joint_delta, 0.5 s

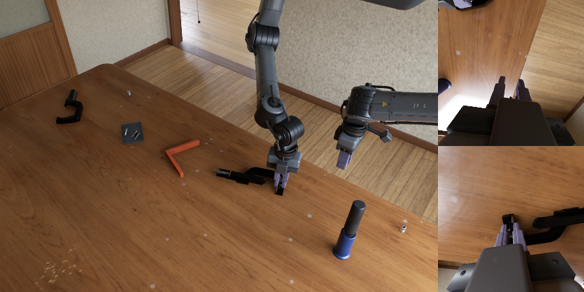R joints 8 9 -45 76 -39 -71 59, 323 -30 796, 0 0 -100, 38 -93 0, 13. L joints 40 31 -101 109 -65 -52 74, 187 105 866, 0 0 -100, -100 -6 0, 27. Torso joints 778. Base. Camera 1067 336 1664, -58 -48 -66, -64 77 0

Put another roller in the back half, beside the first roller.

R504501493490509509497487 B500500500
